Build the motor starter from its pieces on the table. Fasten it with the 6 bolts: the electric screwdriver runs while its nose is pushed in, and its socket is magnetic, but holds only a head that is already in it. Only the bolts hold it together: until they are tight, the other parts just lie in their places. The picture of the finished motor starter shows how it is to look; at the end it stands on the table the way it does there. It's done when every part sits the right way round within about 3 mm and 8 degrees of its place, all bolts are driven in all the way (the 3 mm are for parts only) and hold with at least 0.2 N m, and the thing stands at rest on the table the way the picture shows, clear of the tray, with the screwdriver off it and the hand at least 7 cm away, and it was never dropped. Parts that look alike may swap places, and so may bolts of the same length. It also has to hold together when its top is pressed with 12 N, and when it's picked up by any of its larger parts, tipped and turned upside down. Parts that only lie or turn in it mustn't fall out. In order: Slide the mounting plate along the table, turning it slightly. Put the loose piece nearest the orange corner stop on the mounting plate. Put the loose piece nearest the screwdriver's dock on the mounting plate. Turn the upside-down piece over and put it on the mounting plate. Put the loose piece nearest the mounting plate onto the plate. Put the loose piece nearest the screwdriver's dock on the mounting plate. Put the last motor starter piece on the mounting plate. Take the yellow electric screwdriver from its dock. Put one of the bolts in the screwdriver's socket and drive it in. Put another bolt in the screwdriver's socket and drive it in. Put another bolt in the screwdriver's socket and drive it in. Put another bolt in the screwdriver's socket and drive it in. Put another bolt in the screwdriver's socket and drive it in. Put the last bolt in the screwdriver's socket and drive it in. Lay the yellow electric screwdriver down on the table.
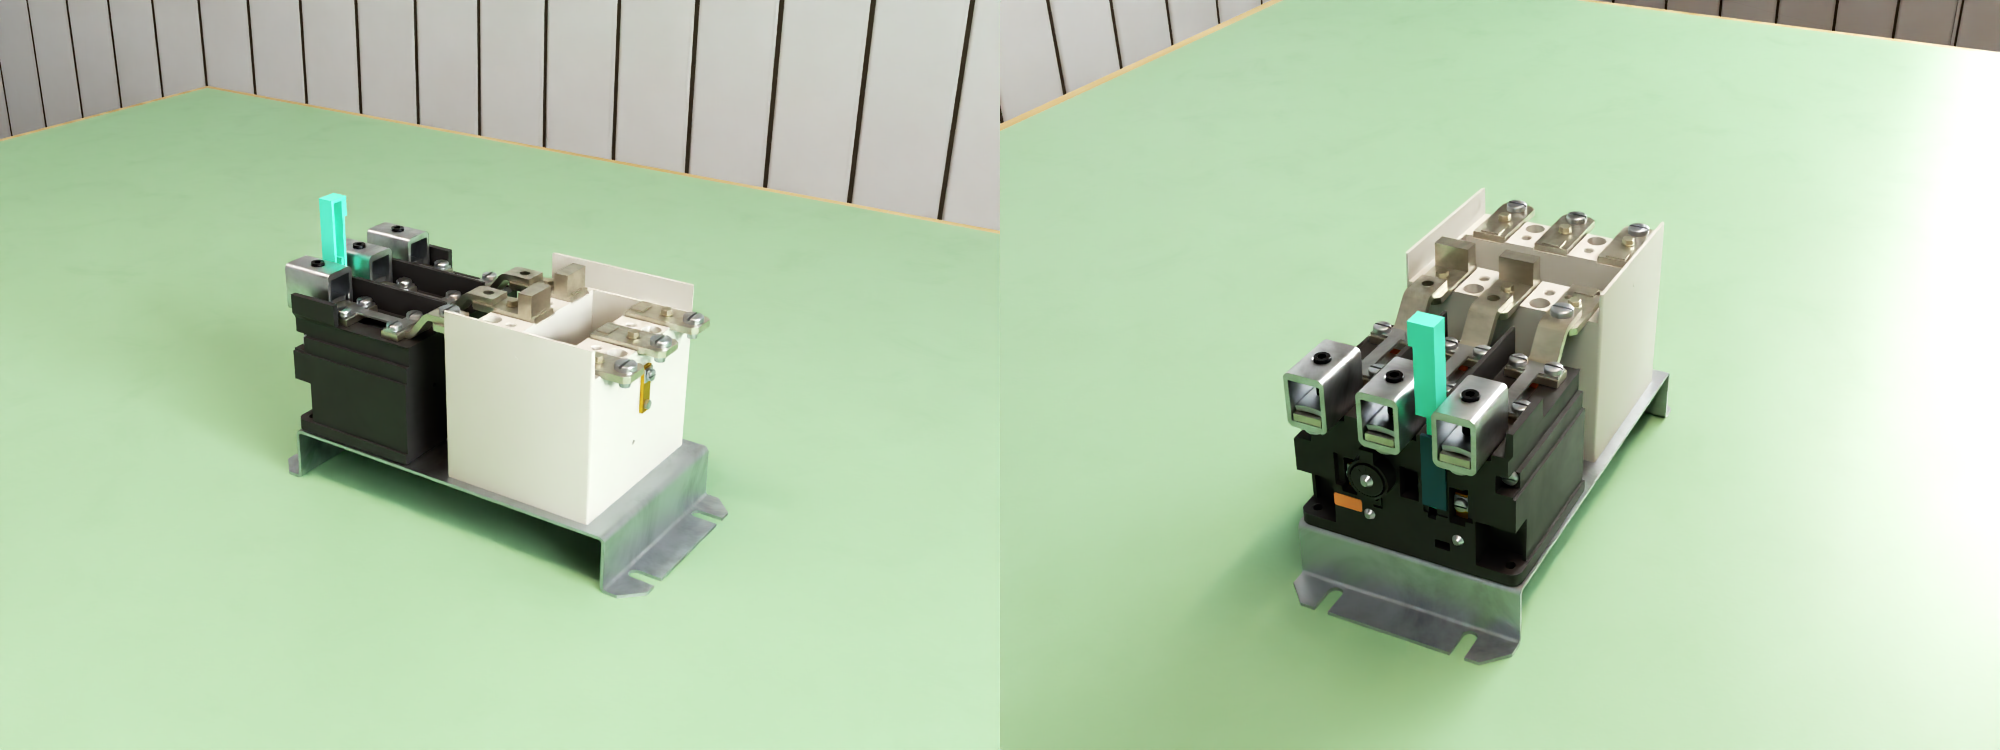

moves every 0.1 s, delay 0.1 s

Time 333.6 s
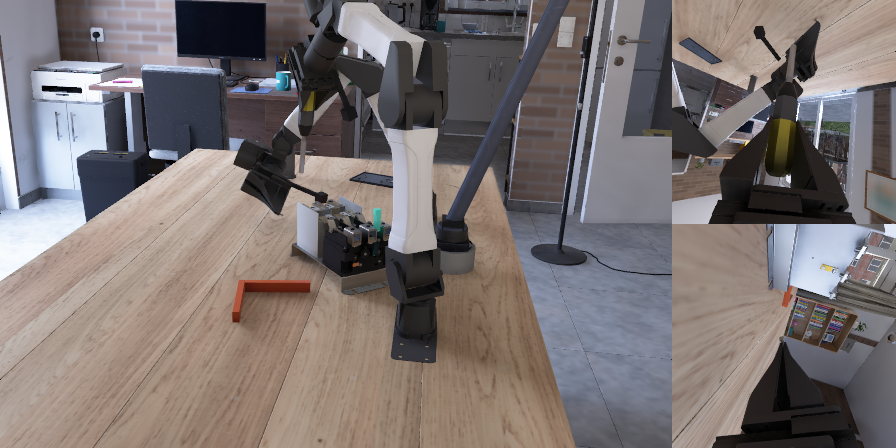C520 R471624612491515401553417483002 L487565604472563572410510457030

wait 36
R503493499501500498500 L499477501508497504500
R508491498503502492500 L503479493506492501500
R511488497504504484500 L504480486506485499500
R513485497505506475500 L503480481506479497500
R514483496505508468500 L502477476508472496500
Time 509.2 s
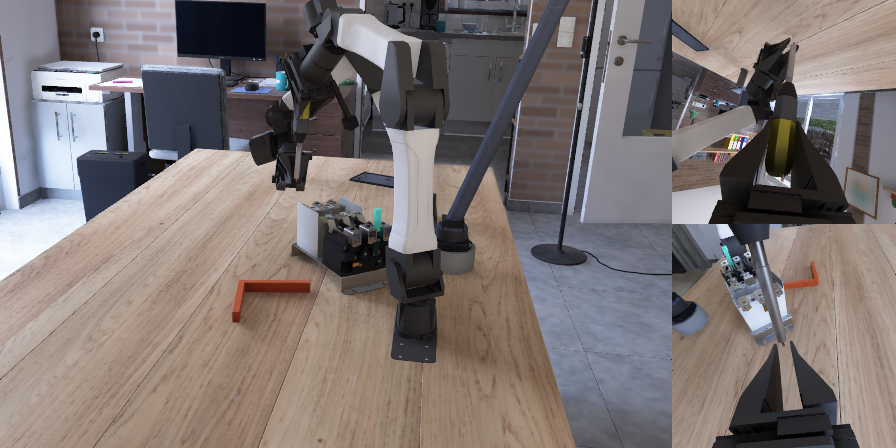C520 R481608617507544411403484484018 L484570606466561571416514447030

hold
hold
hold
hold
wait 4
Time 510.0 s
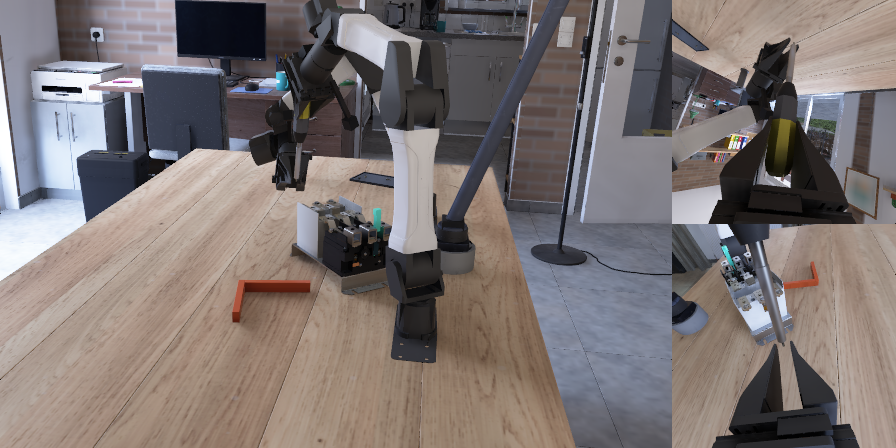C520 R481608617507544411403484484018 L484570606466561571416514447030

hold
hold
hold
hold
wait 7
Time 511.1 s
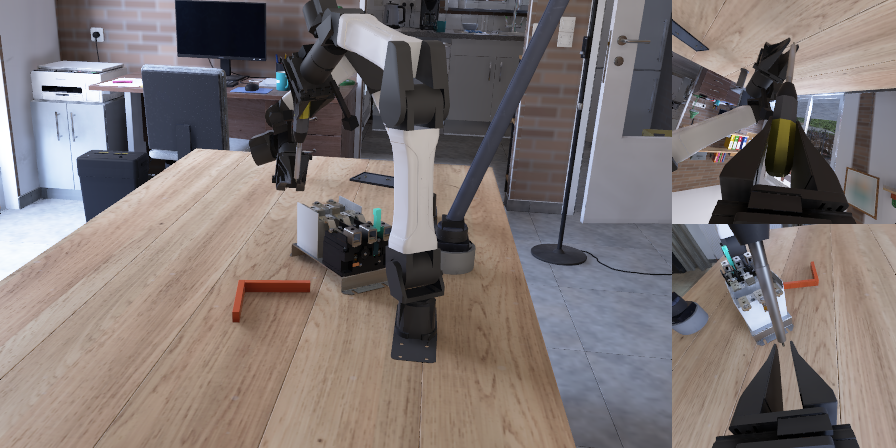C520 R481608617507544411403484484018 L484570606466561571416514447030

L497475507
hold
hold
hold
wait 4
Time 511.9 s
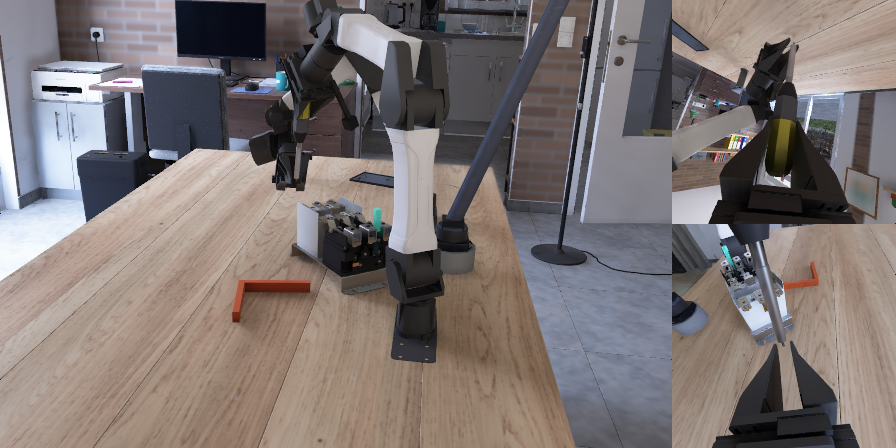C520 R481608617507544411403484484018 L484570607466561571416514447030

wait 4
R501499502501500500500 L498471504
R501505505502499498500 L501463497510500505500
R502508509503499496500 L504458492510501505500
R502506511503499497500 L506459489509502504500
R500505518504500497500 L508459483507502504500
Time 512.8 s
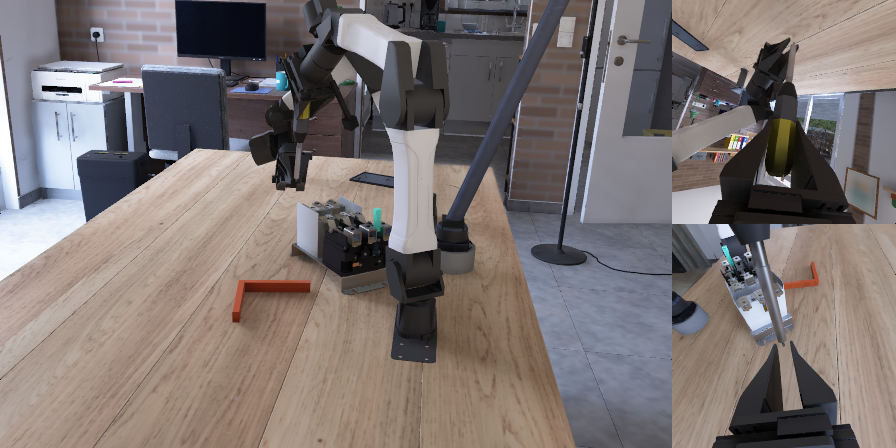C520 R481608618507544411403484485018 L484570606466561571416514447030

R496505526506502498500 L510457474504503504500
R490503537509505501500 L511457463500503504500
R483500550513510506500 L513458450497503503500
R481501560517515507500 L514460442496502503500
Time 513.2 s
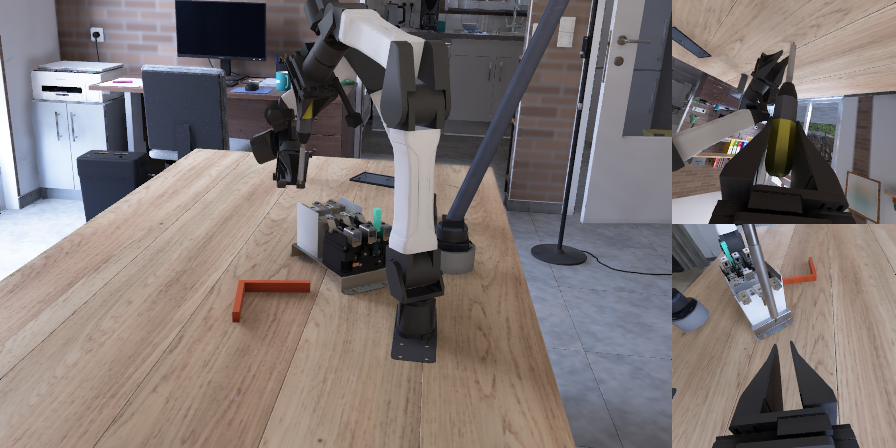C520 R480608623504547412402485487018 L485568602467565569416514447030

R485505567519518505500 L514463441496502503500
R489509570520520502500 L512471450498502504500
R491511572521521501500 L507486467499502503500
R495514573521521498500 L503498483501502503500
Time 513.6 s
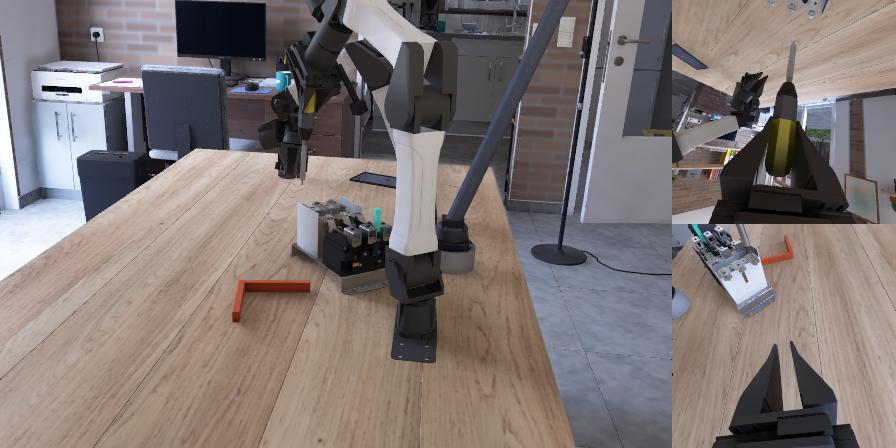C520 R475610644487558420402483504018 L488563586467571562416509446030

R499516574520522496500 L500506493501502502500
R504516575520522495500 L498509497501502501500
R509515575520523494500 L496501502
R514514573520523494500 L495492504
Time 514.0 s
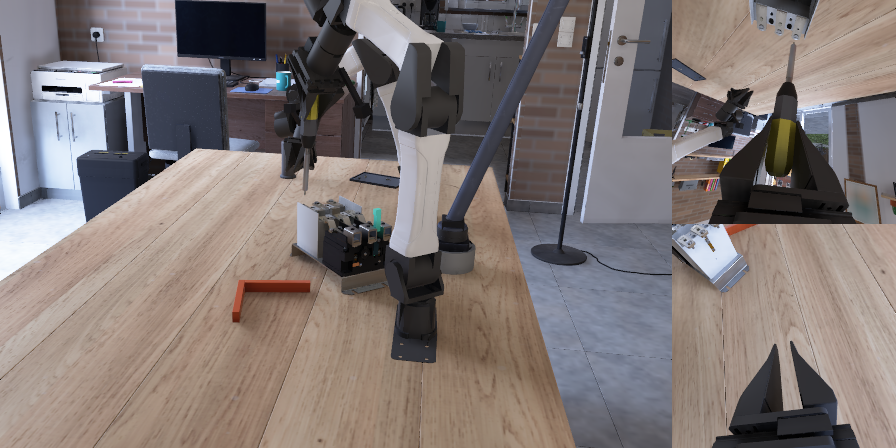C520 R476614664474570433404486523018 L489569581469576557416507446030

R518514572519523493500
R522514570518524492500
R526515569517524490500
R531514568516525489500
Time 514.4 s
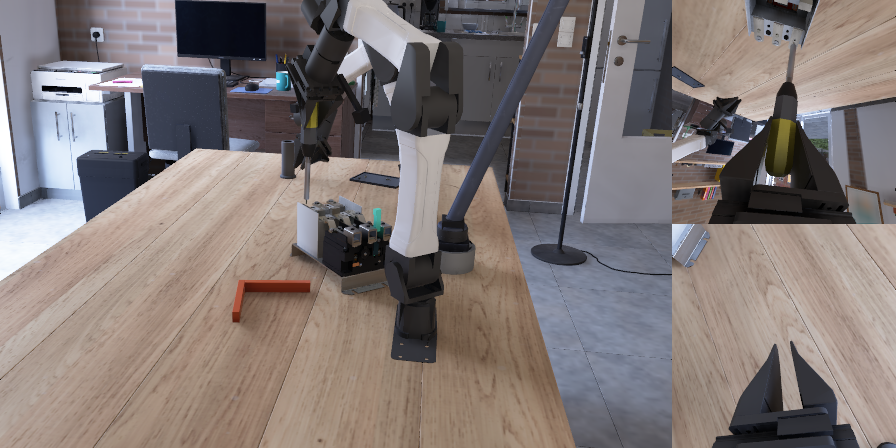C520 R480617683466579449409487540018 L489570581470577556416507446030

R535512568516525489500
R539510566516525488500
R543509564515525488500
R547508560515525487500
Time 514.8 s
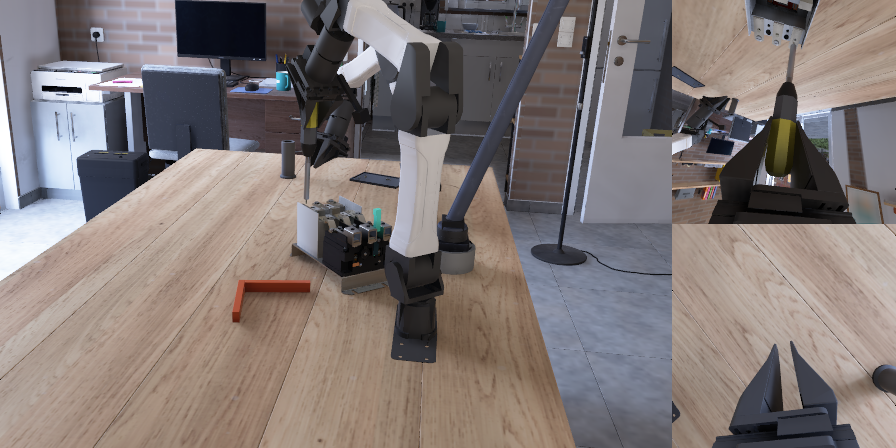C520 R488620701464587466420490560018 L489570581470577556416507446030

R550507558514526487500
R554505555514526487500
R557504552513526487500
R560504549512526486500
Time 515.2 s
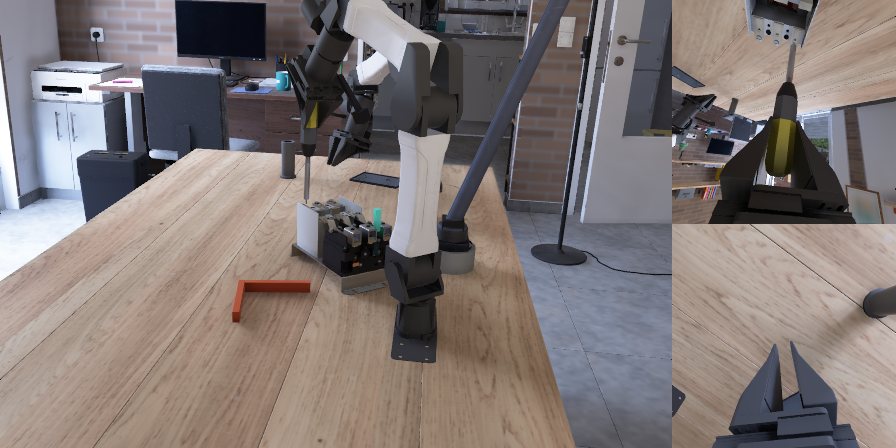C520 R504622720468594485438491578018 L489570581470577556416507446030

R563504545512526486500
R566503541511526486503
R569502537510527486500
R569502532509526486496
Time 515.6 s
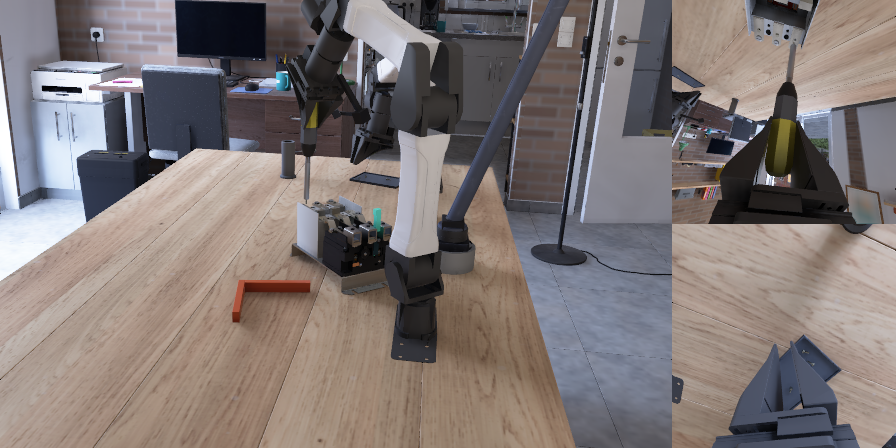C520 R519623730475597498455491589021 L489570581470577556416507446030

R567504527508525486500
R561512519505523487500
R552524512501519489500
R538530507498514491500
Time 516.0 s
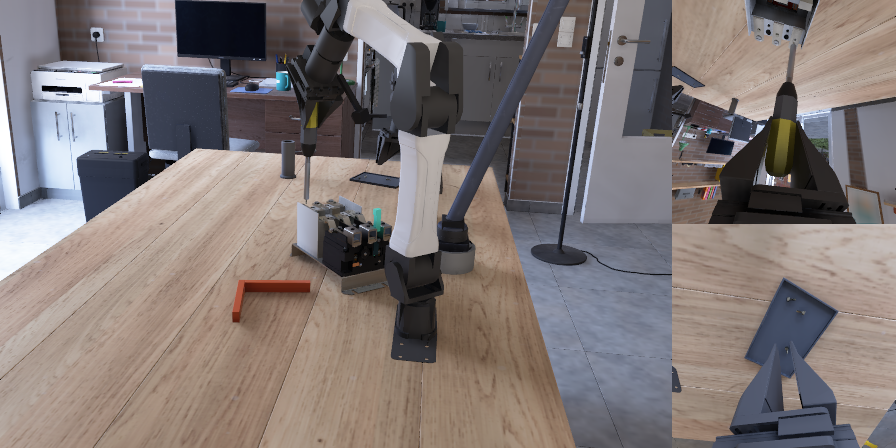C520 R539626738488599507479491597017 L489570581470577556416507446030

R523529504
R511526502498504495500
R504523501498502497500
R502517500
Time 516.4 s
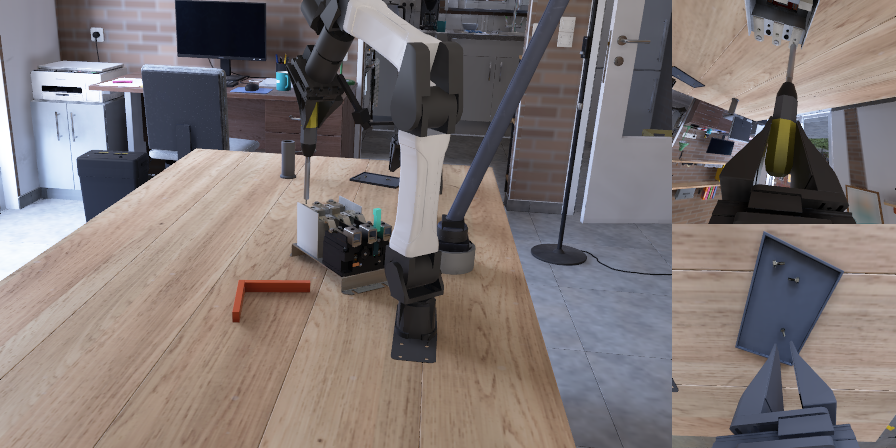C520 R546631739493600506486493599017 L489570581470577556416507446030

hold
R502508502500501498500 L496483506508501505500
R501501502501500499500 L496485506506500505500
R501497502502500500500 L496486506506500504500
R501496502
hold
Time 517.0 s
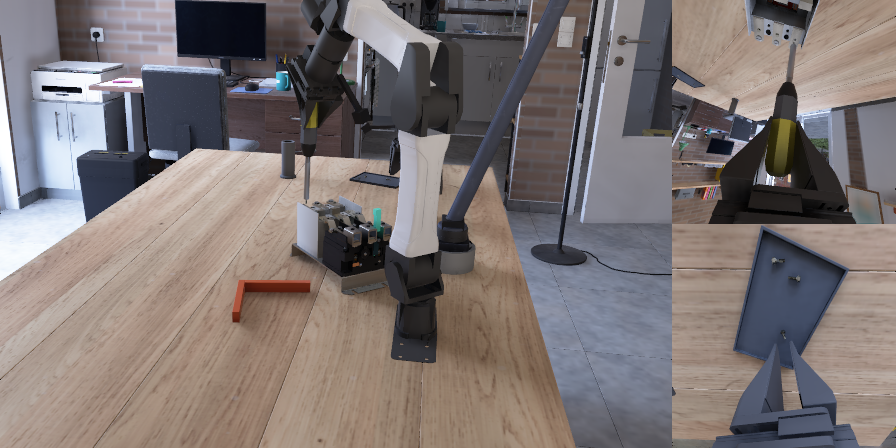C520 R545632739493600506486493599017 L489570581470577556416507446030

hold
hold
hold
hold
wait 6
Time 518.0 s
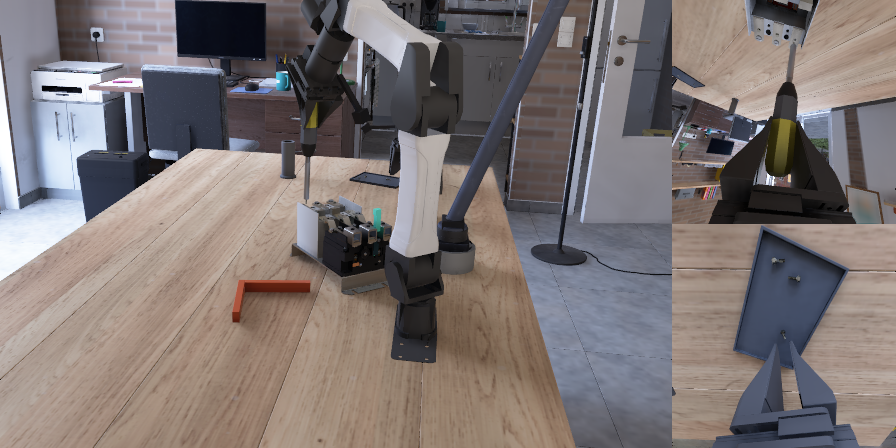C520 R545632739493600506486493599017 L489570581470577556416507446030

hold
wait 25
L497487504504501504500
L499489500502502504500
L499488500
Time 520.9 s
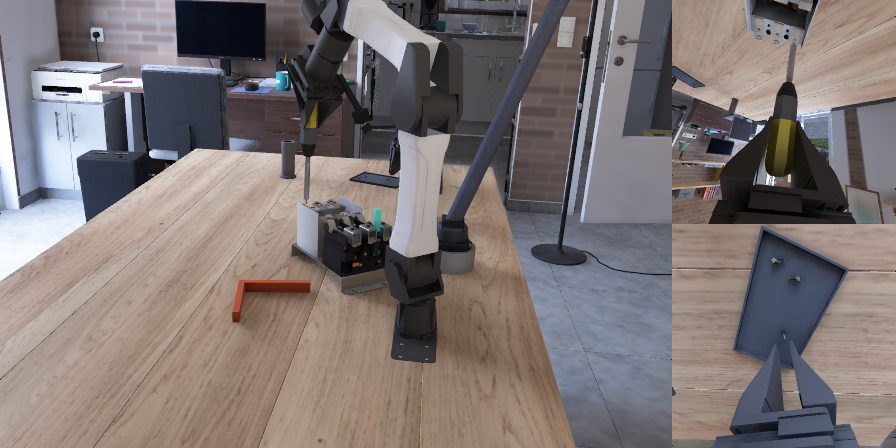C520 R545632739493600506486493599017 L489570581470577556416507446030

L497486503505501504500
L496484506506500505500
L495483507507500505500
hold
L495483507
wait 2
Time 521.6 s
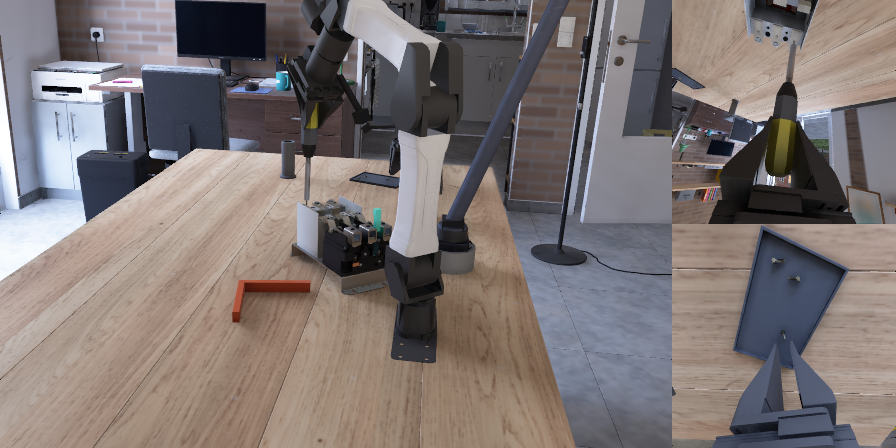C520 R545632739493600506486493599017 L489571581470578556416507446030

hold
hold
hold
hold
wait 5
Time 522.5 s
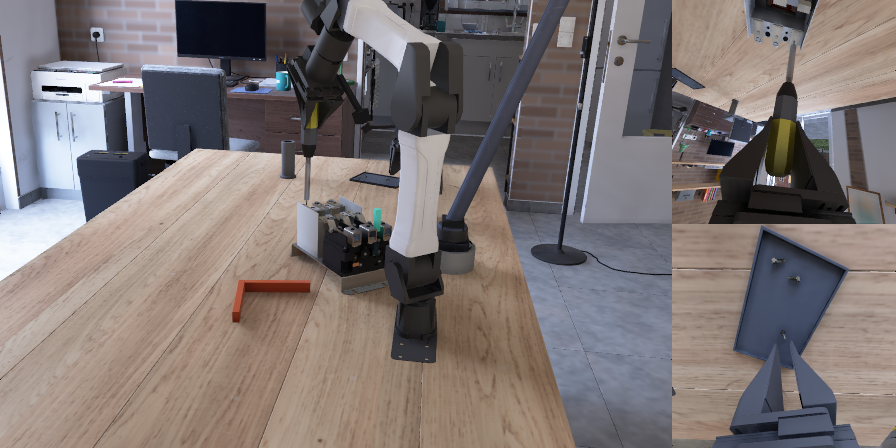C520 R545632739493600506486493599017 L489571581471578556416507446030

hold
hold
hold
hold
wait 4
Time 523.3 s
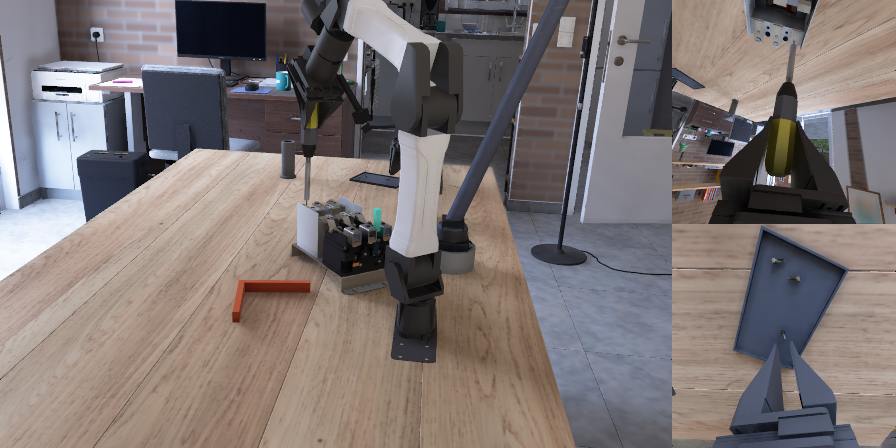C520 R545632739493600506486493599017 L489571581470578556416507446030

hold
hold
hold
L494482508
L492479512509500507500
L490478514510500507500
L493481511509500506500
L494483508507500505500
L495484507
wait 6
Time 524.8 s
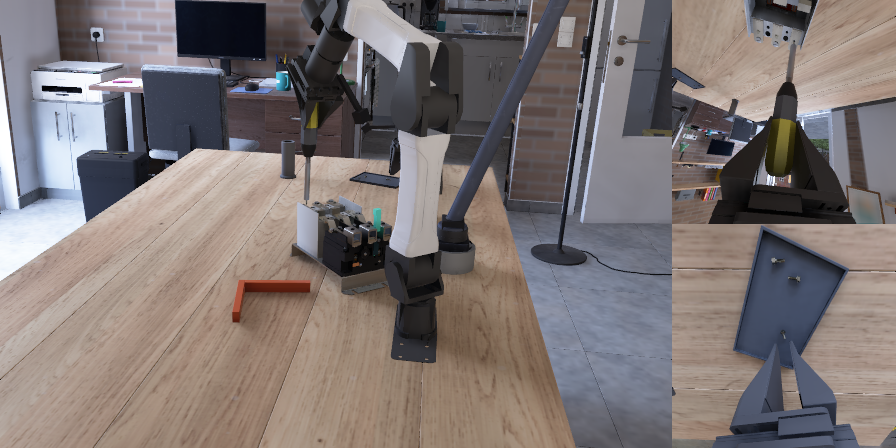C520 R545632739493600506486493599017 L489571581470578556416507446030

hold
hold
hold
hold
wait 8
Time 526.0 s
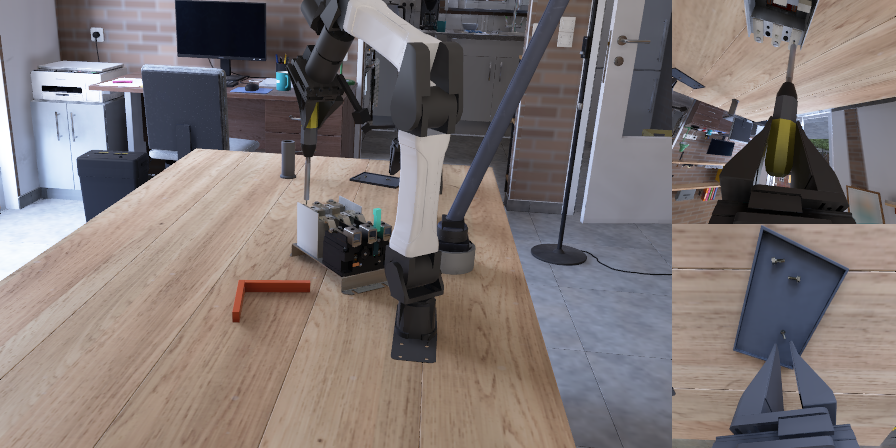C520 R545632739493600506486493599017 L489571581470577556416507446030

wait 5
L494483509
L492479513510500507500
L491479514
L493482510508500506500
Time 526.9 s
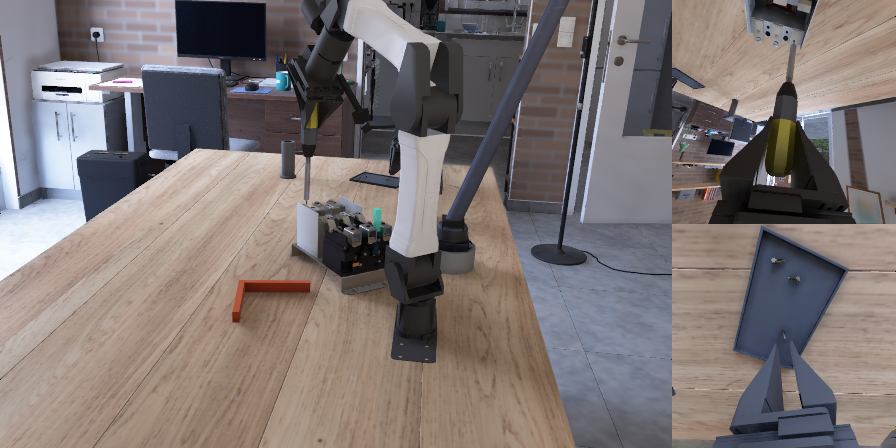C520 R545632739493600506486493599017 L489571581470577556416507446030

L495484507507500505500
L496485506506500504500
hold
hold
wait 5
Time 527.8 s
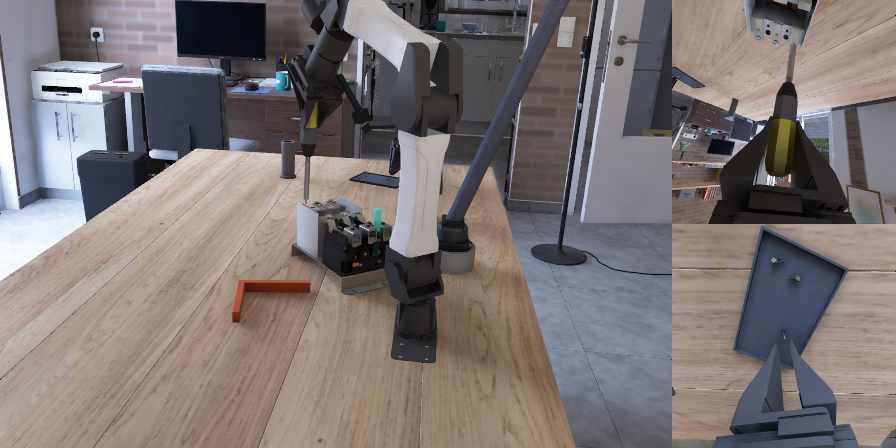C520 R545632739493600506486493599017 L489570581470577556416507446030

hold
hold
hold
hold
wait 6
